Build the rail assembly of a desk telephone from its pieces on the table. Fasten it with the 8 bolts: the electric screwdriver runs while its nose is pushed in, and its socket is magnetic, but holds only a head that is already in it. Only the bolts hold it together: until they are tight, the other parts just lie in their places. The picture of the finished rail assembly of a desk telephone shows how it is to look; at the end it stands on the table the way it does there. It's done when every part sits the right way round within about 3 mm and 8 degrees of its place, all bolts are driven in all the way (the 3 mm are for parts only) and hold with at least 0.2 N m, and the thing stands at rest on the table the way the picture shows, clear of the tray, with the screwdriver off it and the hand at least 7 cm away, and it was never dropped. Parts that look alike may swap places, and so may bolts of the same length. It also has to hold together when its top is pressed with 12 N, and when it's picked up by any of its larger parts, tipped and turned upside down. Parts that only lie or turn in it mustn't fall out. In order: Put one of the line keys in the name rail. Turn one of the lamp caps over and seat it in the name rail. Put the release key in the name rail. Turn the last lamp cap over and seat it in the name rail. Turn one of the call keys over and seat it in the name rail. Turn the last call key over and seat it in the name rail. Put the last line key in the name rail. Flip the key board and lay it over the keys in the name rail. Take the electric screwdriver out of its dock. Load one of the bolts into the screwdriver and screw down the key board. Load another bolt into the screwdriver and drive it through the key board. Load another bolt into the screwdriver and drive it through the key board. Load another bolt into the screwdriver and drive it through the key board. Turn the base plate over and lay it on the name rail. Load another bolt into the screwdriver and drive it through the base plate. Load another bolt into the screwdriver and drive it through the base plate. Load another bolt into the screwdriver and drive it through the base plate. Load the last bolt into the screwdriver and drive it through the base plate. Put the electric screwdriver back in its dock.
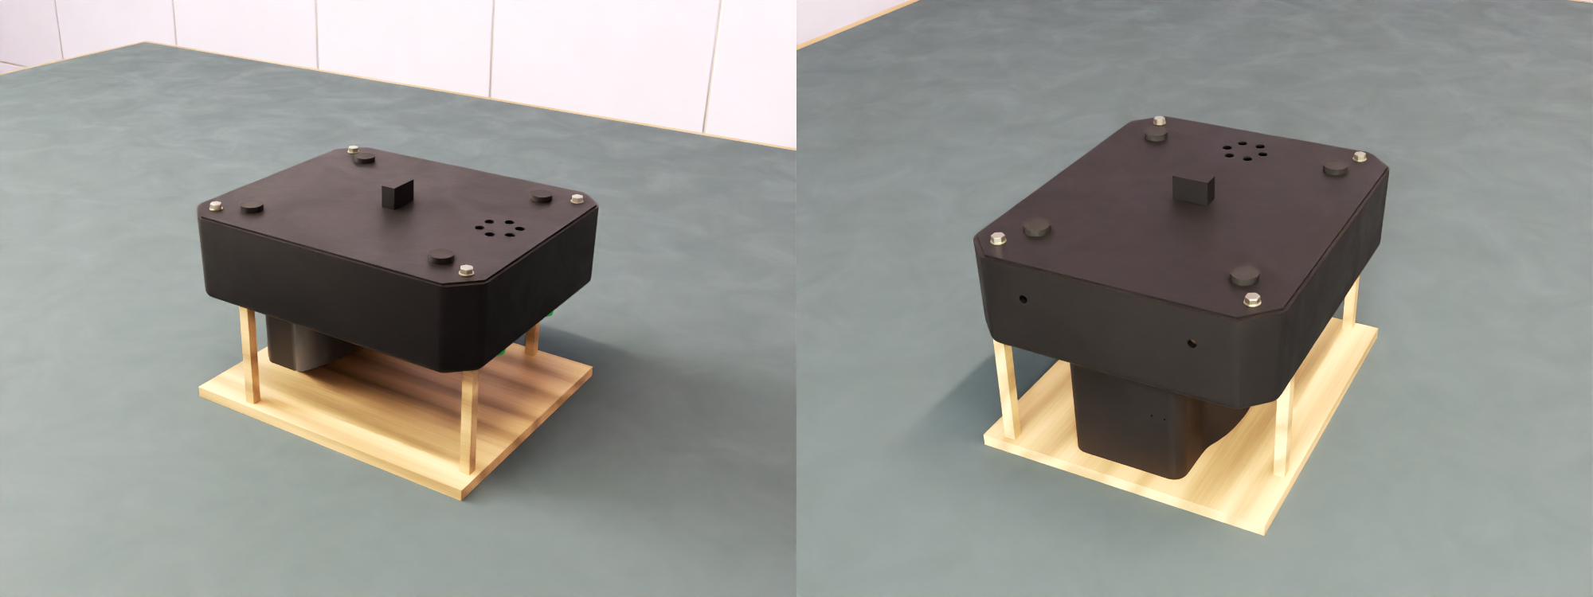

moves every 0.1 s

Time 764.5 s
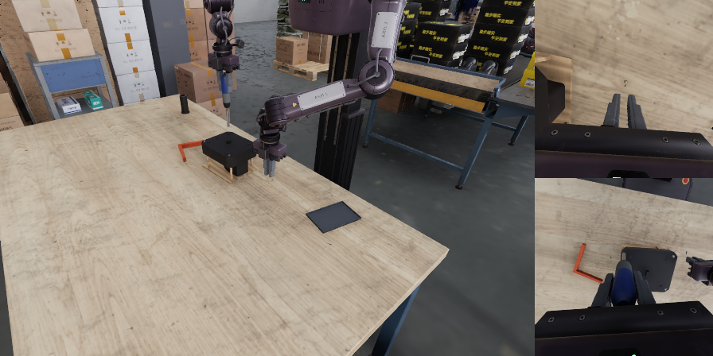C534 R461587532501600500581500442030e439478590 L502648481500600500580500440011e575557464

hold
hold
hold
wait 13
L501500500
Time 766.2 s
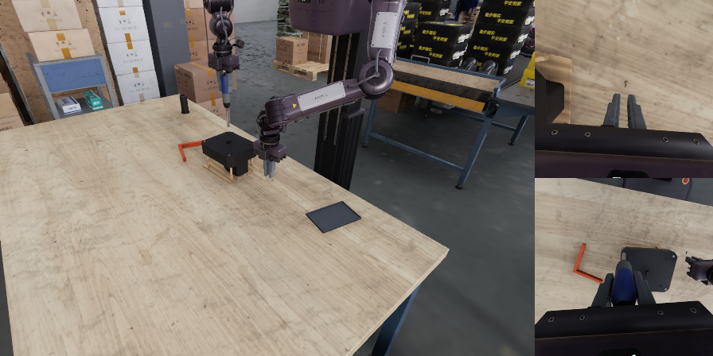C534 R461588532501600500581500442030e439478590 L502649481500600500580500440011e575557464

L502501500
L502503501
L504506502500499500500
L504509503
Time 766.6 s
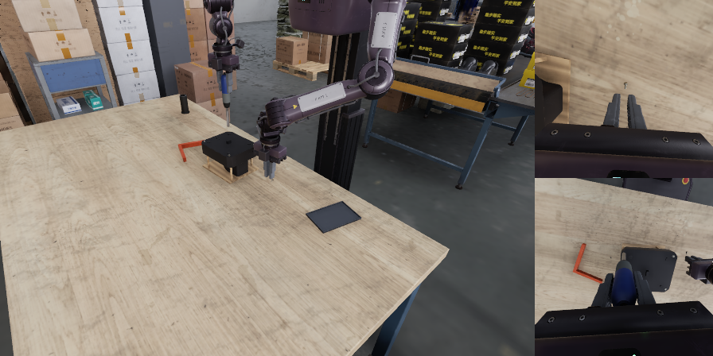C534 R461588532501600500581499442030e439478590 L503651482500600500580500441011e575557465

L504510503500499500500
L503509503
L502507502
L501504500
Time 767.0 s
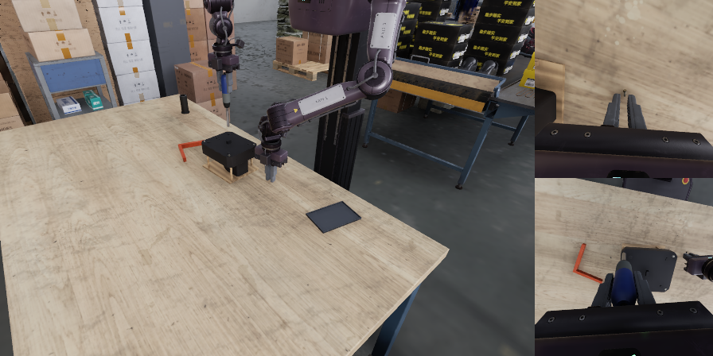C534 R461587532501600500581500442030e439478590 L504655483500600500581500441011e575557466

hold
hold
hold
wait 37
L502501501
